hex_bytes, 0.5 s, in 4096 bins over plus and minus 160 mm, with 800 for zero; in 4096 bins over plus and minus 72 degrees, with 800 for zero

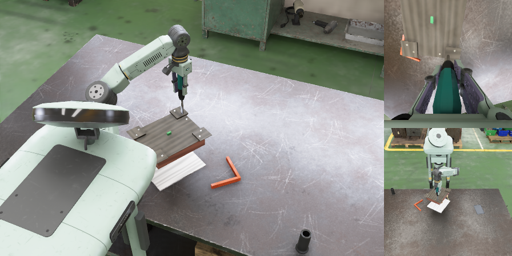R -58 1122 1414, 1 100 0, -67 1 74, 27. Base. Camera 1448, -1 69 73, 100 1 0

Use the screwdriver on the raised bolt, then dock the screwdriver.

7FE7FF7B9800800800FFF800800800
